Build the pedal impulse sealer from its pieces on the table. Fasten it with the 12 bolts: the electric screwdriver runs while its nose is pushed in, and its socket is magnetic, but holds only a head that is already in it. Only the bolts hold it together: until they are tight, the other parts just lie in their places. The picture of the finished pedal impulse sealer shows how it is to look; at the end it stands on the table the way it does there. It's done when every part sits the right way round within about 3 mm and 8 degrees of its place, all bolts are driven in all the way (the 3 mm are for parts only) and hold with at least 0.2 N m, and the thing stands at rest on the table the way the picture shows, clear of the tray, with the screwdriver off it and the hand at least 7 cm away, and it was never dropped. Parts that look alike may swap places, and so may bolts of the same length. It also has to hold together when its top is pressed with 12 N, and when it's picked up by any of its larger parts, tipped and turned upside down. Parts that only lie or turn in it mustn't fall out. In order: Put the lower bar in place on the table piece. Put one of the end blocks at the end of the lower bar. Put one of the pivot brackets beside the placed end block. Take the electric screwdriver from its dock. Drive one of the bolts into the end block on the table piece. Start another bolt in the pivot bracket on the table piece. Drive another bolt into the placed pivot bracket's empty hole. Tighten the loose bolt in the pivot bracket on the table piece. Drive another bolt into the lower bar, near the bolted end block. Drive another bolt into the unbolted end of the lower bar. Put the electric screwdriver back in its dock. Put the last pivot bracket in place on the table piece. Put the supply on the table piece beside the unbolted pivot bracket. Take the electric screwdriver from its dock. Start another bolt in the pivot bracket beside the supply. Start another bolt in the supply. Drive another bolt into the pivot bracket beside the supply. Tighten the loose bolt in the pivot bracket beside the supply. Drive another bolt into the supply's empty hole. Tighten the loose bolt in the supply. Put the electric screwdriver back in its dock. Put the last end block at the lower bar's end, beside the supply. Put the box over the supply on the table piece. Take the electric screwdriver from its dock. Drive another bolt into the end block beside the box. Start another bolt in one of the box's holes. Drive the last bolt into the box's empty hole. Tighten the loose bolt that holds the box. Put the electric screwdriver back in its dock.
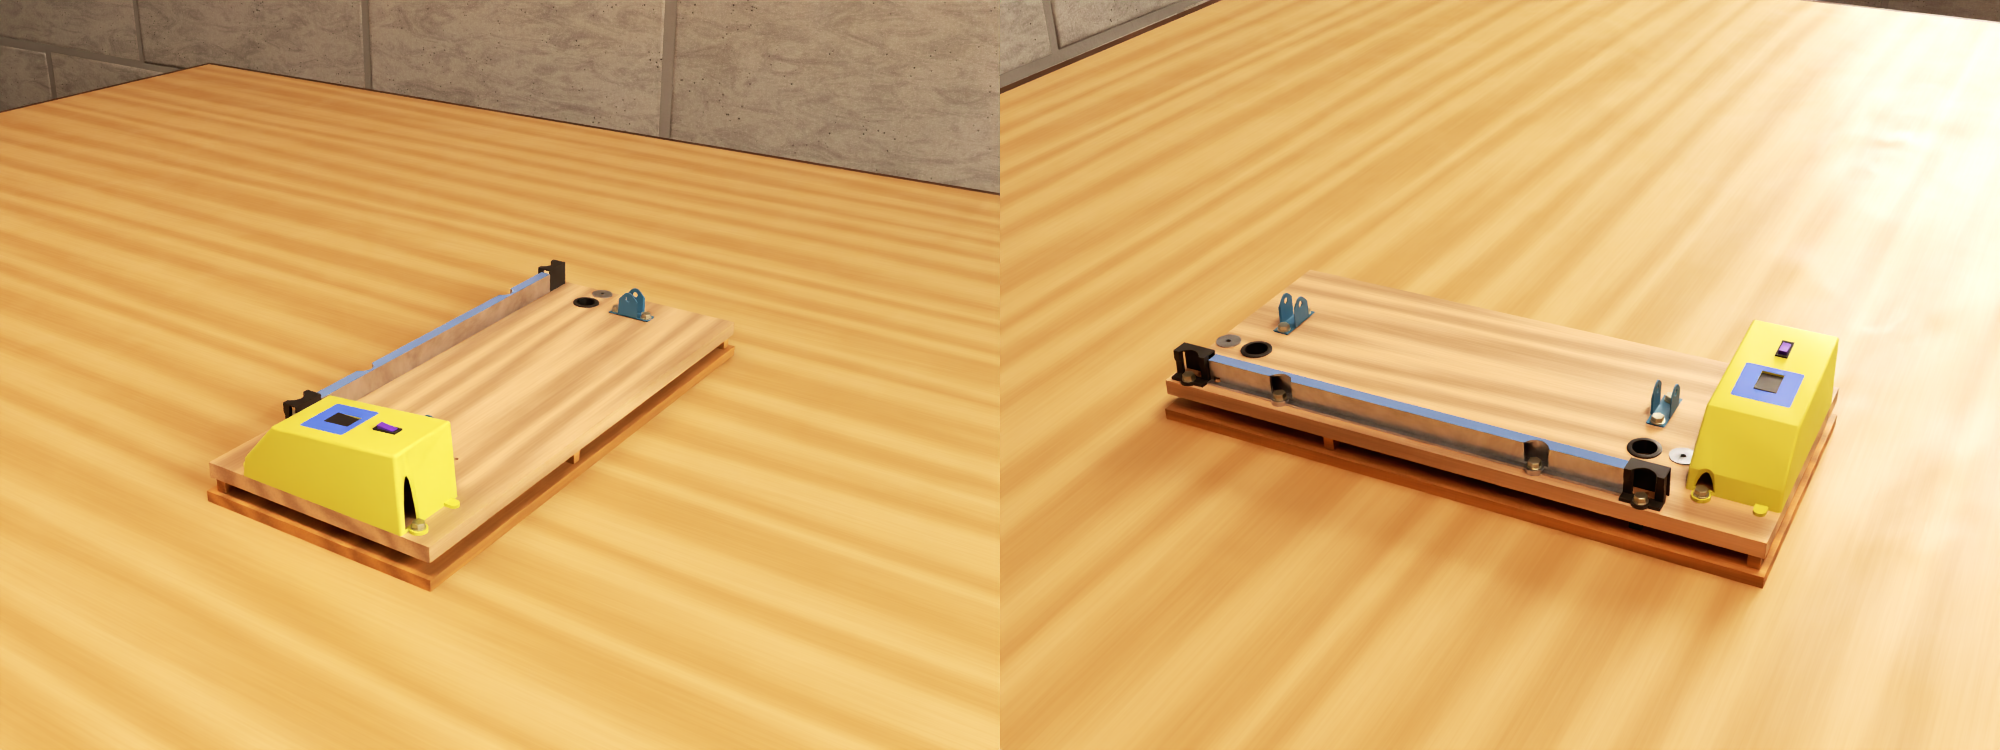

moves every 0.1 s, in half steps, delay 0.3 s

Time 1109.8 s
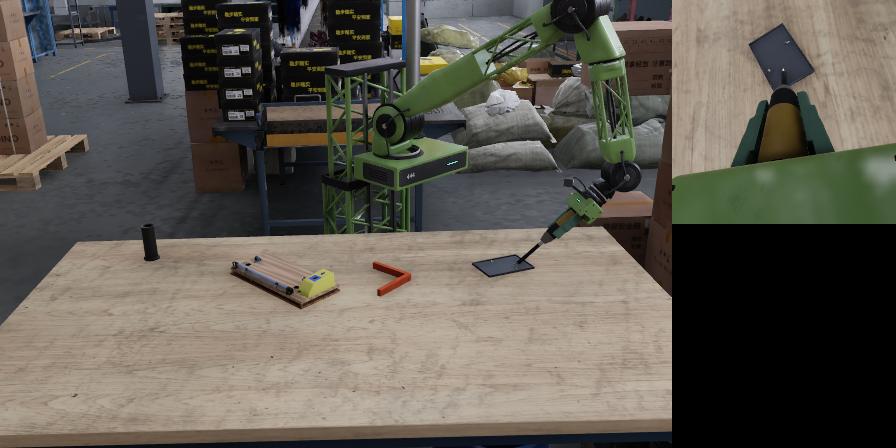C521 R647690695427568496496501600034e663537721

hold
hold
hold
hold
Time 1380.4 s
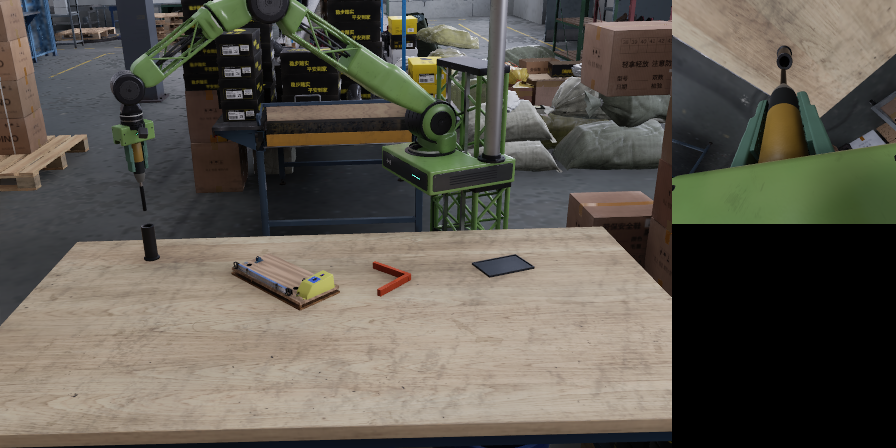C521 R352644732500600502435502424034e450527768

hold
hold
hold
hold
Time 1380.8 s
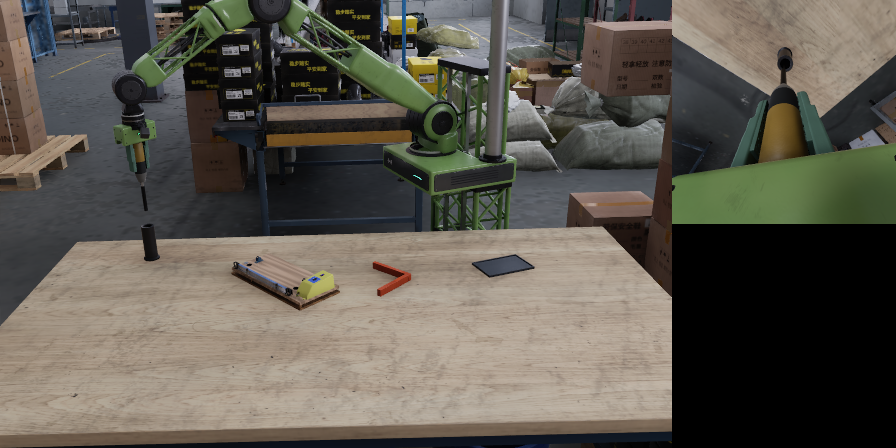C521 R353644731499600503436502424034e451527768

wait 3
R499508497
R499522494
R500532493
R501530496
R501518498
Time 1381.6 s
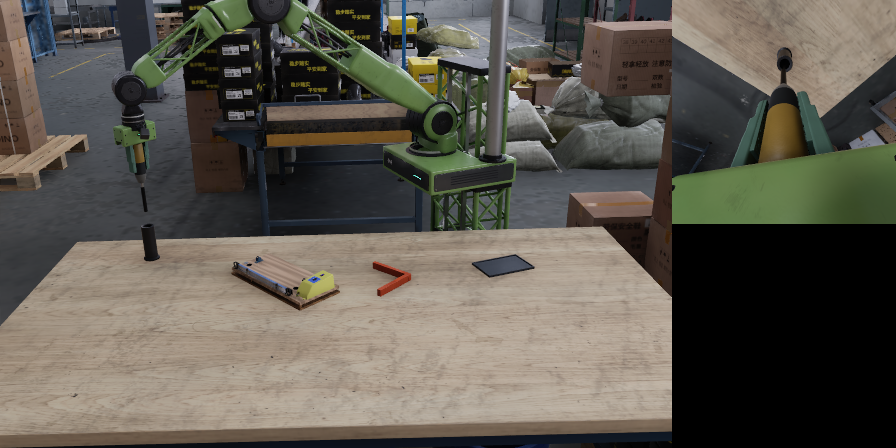C521 R353646730499600503436502424034e450529767

R501506498
hold
hold
hold
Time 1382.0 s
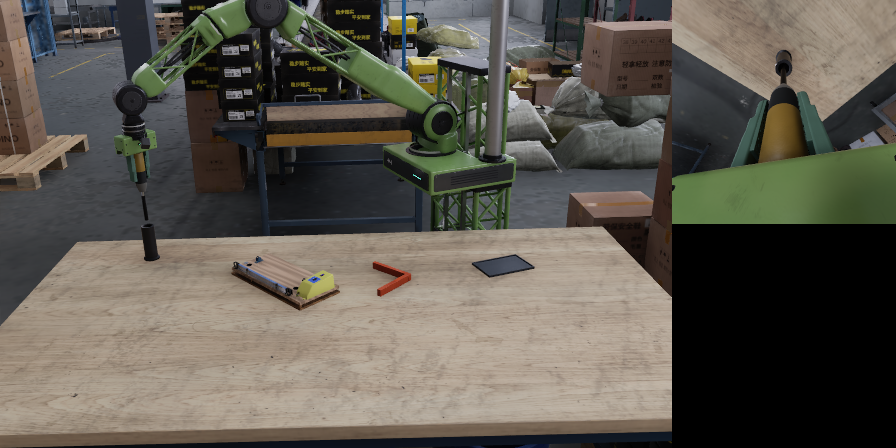C521 R353651730499600503436502424034e448531766

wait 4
R500500500
R500504500
R500508500
R500510500
R502510501
R502510501
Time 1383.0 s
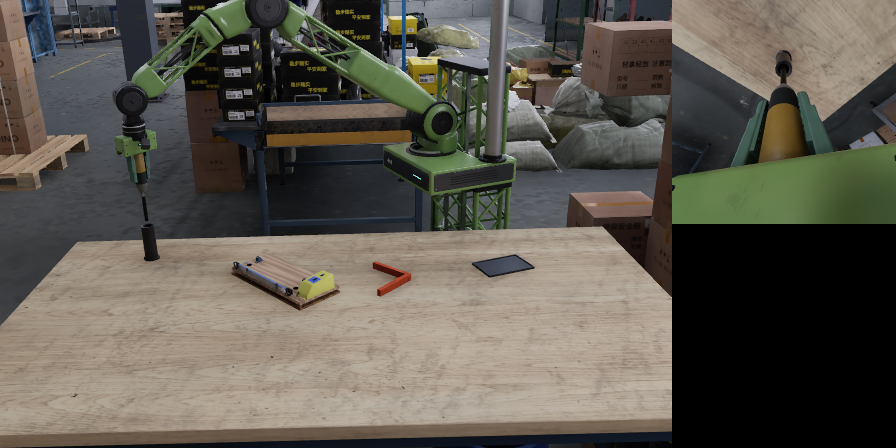C521 R353652730499600503436502423034e448531766

R500508500
R498508499
R500510500
R502510501
